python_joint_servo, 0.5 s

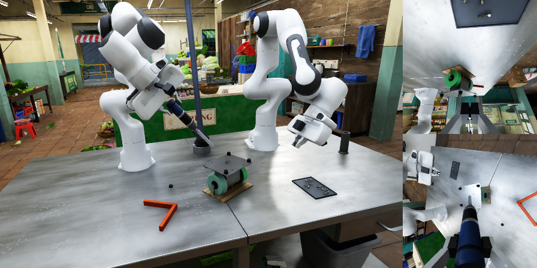R joints -7 -24 12 141 49 68 -35, 470 -206 372, 0 64 -77, 31 -73 -61, 31. L joints 16 0 -13 146 56 48 47, 490 261 180, 0 -61 -79, 100 -4 3, 3. Camera 1300 -319 541, -92 23 -31, 25 97 -5
right.servo_j([-0.120, -0.417, 0.211, 2.466, 0.853, 1.188, -0.619])
right.gripper.move(0.031)
left.servo_j([0.274, -0.007, -0.222, 2.553, 0.974, 0.835, 0.814])
left.gripper.move(0.003)

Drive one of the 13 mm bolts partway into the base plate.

right.servo_j([-0.120, -0.417, 0.209, 2.466, 0.855, 1.191, -0.620])
right.gripper.move(0.000)
left.servo_j([0.281, -0.034, -0.213, 2.553, 0.965, 0.846, 0.888])
left.gripper.move(0.000)
